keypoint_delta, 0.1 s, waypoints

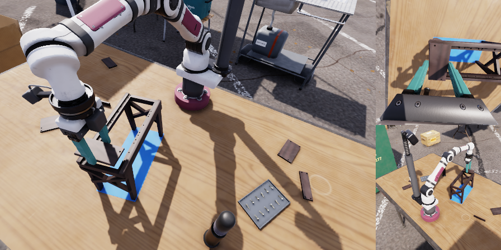R -188 397 252, -1 100 0, 27 1 96, 50. Camera 619, 5 76 65, 100 -7 0

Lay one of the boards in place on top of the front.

R503512495506501506499500496
